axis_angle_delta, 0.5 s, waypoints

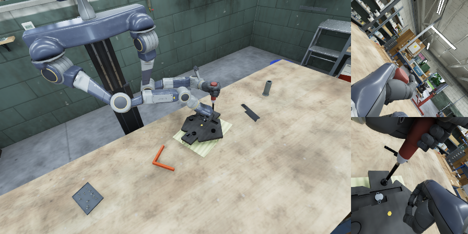R 375 362 120, 0 0 -100, 50 87 0, 1, tips 17 35 106, 18 59 108, 6 43 74, -10 41 66, -22 39 59. L 377 421 283, 81 -58 9, -56 -82 -13, 0, tips 36 -64 103, 19 -34 73, 5 -33 73, -9 -29 69, -20 -28 67. Base. Camera 941 -76 829, -67 30 -68, 50 86 -12

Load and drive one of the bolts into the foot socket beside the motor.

right position: 0.0 0.0 0.0; gripper: 0.1; thumb: 0.0 0.0 0.0; index: 0.0 0.0 0.0; middle: 0.0 0.0 0.0; ring: 0.0 0.0 0.0; little: 0.0 0.0 0.0
left position: 0.4 -0.1 -0.7; rotation: 0.76 0.53 0.37 0.5; gripper: 0.1; thumb: -0.2 -1.0 -0.6; index: 0.1 -0.8 -1.9; middle: -0.1 -1.0 -2.1; ring: -0.2 -1.3 -2.1; little: -0.2 -1.1 -2.1
base: 0.0 0.0 0.0
